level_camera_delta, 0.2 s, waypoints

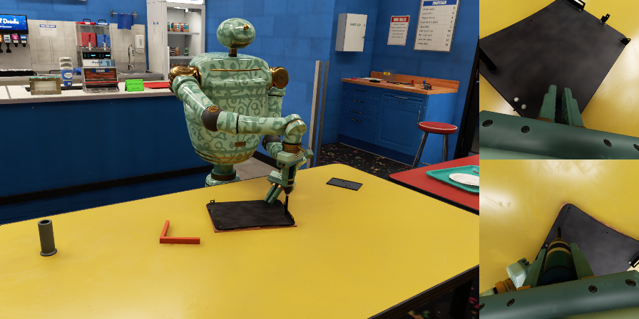R 196 510 1362, -2 100 3, -62 1 -78, 36. L 140 631 1463, -53 70 -49, -68 0 74, 12. Base. Camera 661, 1 30 95, 100 -3 0

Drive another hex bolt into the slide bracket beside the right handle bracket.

R500506500499500500464 L500502500501501499500 B500501500
